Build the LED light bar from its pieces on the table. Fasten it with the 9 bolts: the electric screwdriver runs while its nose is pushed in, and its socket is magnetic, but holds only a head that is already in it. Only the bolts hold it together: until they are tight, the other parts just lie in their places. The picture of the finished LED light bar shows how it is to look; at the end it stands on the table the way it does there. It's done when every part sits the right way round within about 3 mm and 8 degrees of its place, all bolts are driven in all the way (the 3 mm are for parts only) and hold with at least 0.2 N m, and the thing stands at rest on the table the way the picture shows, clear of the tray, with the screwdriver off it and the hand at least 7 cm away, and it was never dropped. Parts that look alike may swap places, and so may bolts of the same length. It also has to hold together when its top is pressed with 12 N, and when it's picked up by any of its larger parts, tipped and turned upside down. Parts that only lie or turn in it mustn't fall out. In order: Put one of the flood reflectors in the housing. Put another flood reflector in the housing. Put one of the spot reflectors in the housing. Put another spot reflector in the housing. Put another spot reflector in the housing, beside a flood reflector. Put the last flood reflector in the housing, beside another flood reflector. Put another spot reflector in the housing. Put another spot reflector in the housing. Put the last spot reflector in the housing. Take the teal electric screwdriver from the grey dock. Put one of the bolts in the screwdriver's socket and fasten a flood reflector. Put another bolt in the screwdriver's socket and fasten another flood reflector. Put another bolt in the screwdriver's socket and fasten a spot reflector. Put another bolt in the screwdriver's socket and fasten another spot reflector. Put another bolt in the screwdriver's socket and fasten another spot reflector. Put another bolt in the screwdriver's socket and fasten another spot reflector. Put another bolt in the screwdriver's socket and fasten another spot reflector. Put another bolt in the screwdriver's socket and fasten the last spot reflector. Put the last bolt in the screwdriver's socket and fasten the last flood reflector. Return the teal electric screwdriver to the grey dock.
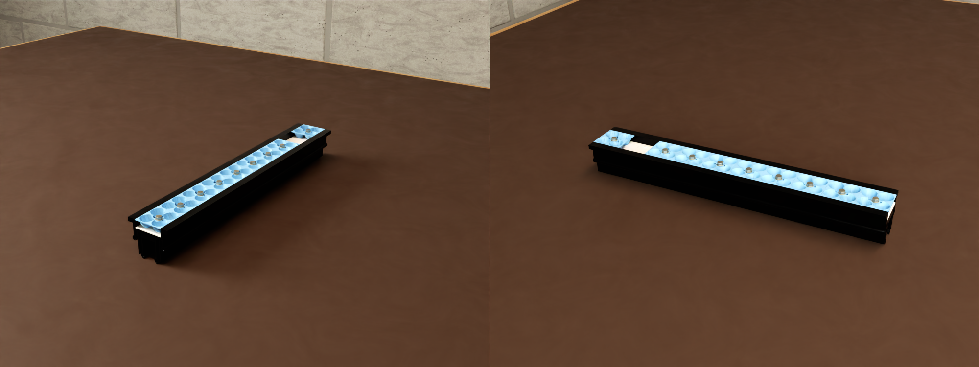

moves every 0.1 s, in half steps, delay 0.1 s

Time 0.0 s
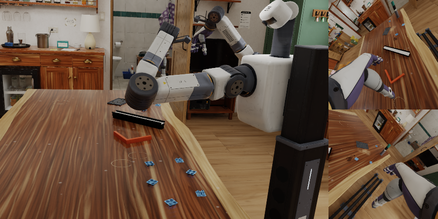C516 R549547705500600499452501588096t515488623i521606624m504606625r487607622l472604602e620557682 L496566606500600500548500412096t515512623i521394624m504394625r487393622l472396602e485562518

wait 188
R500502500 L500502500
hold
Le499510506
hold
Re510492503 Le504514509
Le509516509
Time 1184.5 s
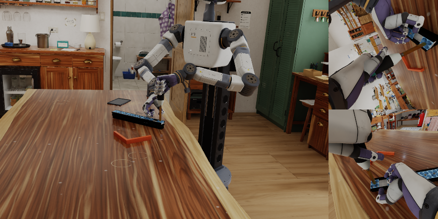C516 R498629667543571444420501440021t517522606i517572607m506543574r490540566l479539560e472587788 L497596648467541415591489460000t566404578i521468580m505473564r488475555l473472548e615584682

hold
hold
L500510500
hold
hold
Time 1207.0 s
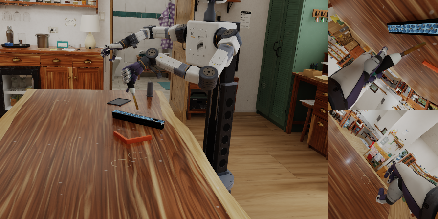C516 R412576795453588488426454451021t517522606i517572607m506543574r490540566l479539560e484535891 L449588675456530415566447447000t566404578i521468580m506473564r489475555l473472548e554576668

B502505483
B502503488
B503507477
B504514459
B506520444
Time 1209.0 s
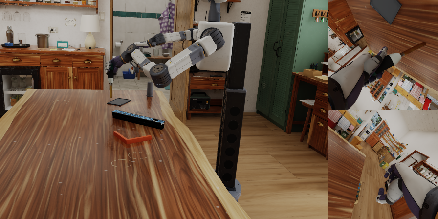C516 R454576860455588518411454503021t517522606i517572607m506543574r490540566l479539560e570535896 L415588740415530457523447418000t566404578i521468580m506473564r489475555l473472548e496576674

B499506482
B499504489
B497507479
B495514460
B494520445
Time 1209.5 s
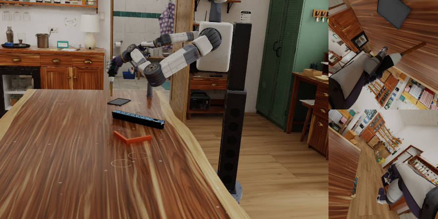C516 R463577865457588521412454510021t517522606i517572607m506543574r490540566l479539560e578535894 L414588750412530463517447417000t566404578i521468580m506473564r489475555l473472548e493576676

B492523436
B490523434
B490521438
B491517449
B493511465
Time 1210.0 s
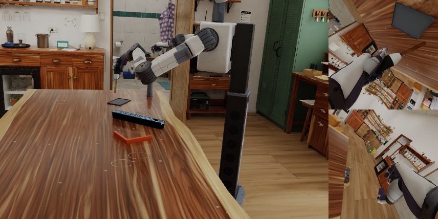C516 R493576878462588530416454528021t517522606i517572607m506543574r490540566l479539560e611535881 L421588775406530483498447415000t566404578i521468580m506473564r489475555l473472548e481576687

B497505484
L498500501 B498503488
B496506478
B492512459
B488516444
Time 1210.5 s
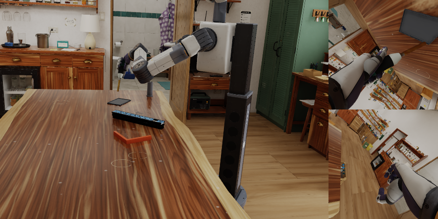C516 R508577882466588534419454537021t517522606i517572607m506543574r490540566l479539560e630535870 L426588788405530493489447416000t566404578i521468580m506473564r489475555l473472548e476576695

B486518435
B485518433
B484516437
B486513448
B490509462
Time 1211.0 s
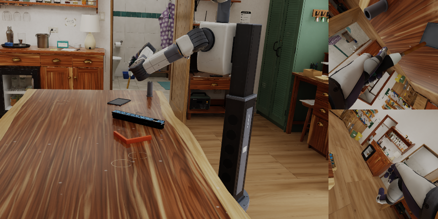C516 R547576885474588541430454554021t517522606i517572607m506543574r490540566l479539560e662535847 L445588812406530514471447420000t566404578i521468580m506473564r489475555l473472548e473576710

B495504480
hold
hold
hold
hold
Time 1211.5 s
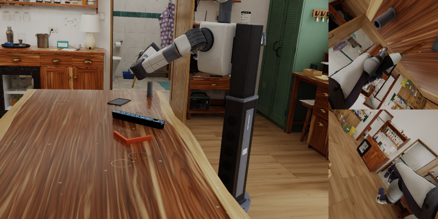C516 R555576885476588542433454558021t517522606i517572607m506543574r490540566l479539560e666535843 L450588817407530520467447422000t566404578i521468580m506473564r489475555l473472548e473576712

hold
hold
hold
hold
hold
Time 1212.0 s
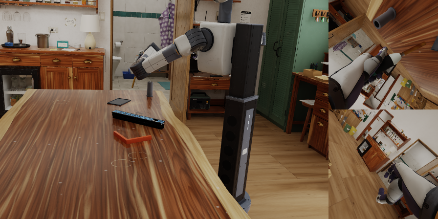C516 R555576885476588542433454558021t517522606i517572607m506543574r490540566l479539560e666535843 L450588817407530520467447422000t566404578i521468580m506473564r489475555l473472548e473576712

hold
hold
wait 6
L504488502
L506474505502500499500
L511448512505502497500
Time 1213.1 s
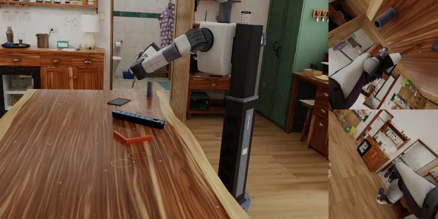C516 R555576885476588542433454558021t517522606i517572607m506543574r490540566l479539560e666535843 L450586817407530520467447422000t566404578i521468580m506473564r489475555l473472548e473576713

L517428517508502494500
L525422524513502491500
L534438527516504488500
L542462534521504485500
L549484541527506483500
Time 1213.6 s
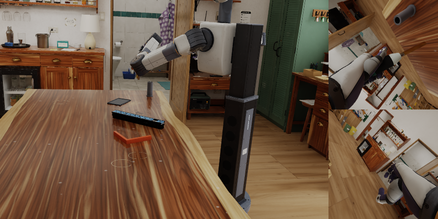C516 R556576885476588542433454558021t517522606i517572607m506543574r490540566l479539560e666535843 L456571823409533526461458418000t566404578i521468580m506473564r489475555l473472548e472571718

L554500545529506482500
L557506545529506482500
L551510540526506484500
L538514532521504488500
L522520517511504492500
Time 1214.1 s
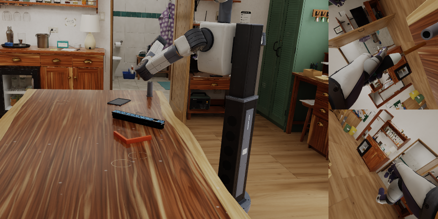C516 R556576885476588542433454558021t517522606i517572607m506543574r490540566l479539560e666535843 L470572835416539539453485413000t566404578i521468580m506473564r489475555l473472548e479578723

L512524506
L503520500
L502516499500500500500
hold
L502502499
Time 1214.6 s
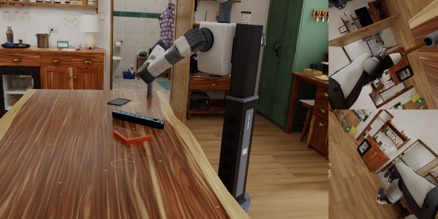C516 R556576885476588542433454558021t517522606i517572607m506543574r490540566l479539560e666535843 L472577836418539541452490413000t566404578i521468580m506473564r489475555l473472548e482583722

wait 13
L500500500
L500504500
L497512500
L497524500
L497540500
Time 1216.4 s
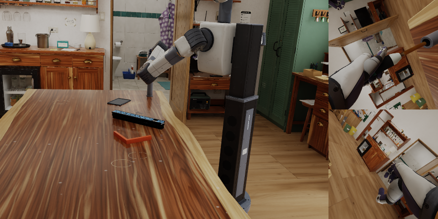C516 R556576885476588542433454558021t517522606i517572607m506543574r490540566l479539560e666535843 L471579836417539541452489413000t566404578i521468580m506473564r489475555l473472548e482583722

L500554500
L500558500
L502560499
L501556502
L502554506
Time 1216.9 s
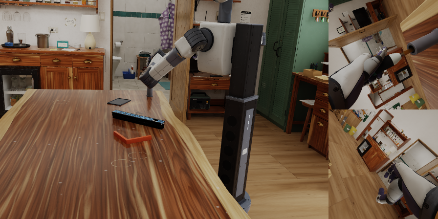C516 R556576885476588542433454558021t517522606i517572607m506543574r490540566l479539560e666535843 L471593836417539541452489413000t566404578i521468580m506473564r489475555l473472548e485588719

L501542504
L500528500
L500516497
hold
hold
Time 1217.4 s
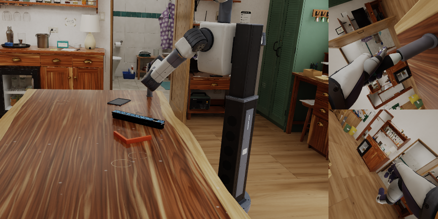C516 R556576885476588542433454558021t517522606i517572607m506543574r490540566l479539560e666535843 L471602837418539541452490413000t566404578i521468580m506473564r489475555l473472548e488592717

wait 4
L500500497
L500504497
L502506499
L502506499
L503506498
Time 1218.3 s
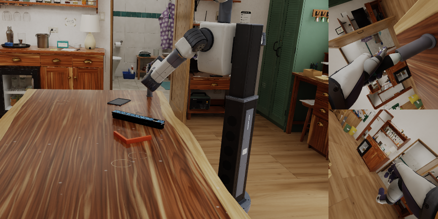C516 R556576885476588542433454558021t517522606i517572607m506543574r490540566l479539560e666535843 L471603837417539541452489413000t566404578i521468580m506473564r489475555l473472548e489592717

L503508498
L502508499
L500510500
L502496499
L500494497
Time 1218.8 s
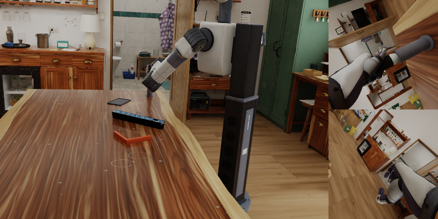C516 R556576885476588542433454558021t517522606i517572607m506543574r490540566l479539560e666535843 L471604837417539541452490413000t566404578i521468580m506473564r489475555l473472548e489593716

hold
hold
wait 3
L500500500500500500500m500499495r500498497
Li500493506m500493511r501495513l500497512
Li501472521m499476534r500481535l499486530
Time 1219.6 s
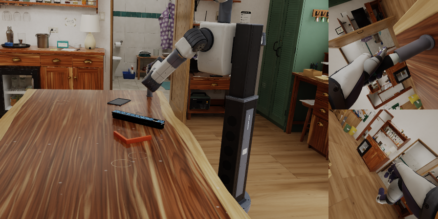C516 R556576885476588542433454558021t517522606i517572607m506543574r490540566l479539560e666535843 L471604837417539541452490413000t566404578i521468580m506473564r489476555l473472548e489593716

Li502459523m499451542r499455547l496467540
Li502458516m497444534r498447537l495460531
Lt497499501i502471506m499460516r498463515l495465513
Li501488501m502487504r499484504l498485503
Lm501497501r499496501
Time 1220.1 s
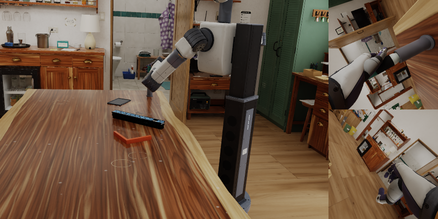C516 R556576885476588542433454558021t517522606i517572607m506543574r490540566l479539560e666535843 L471604837417539541452489413000t565404579i523419605m504416611r487423604l468430590e489593716

Lt499500501i500501500m500501500l500502501
Lt499500501r500499500
Ll500501500
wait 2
L499498498
L501498494
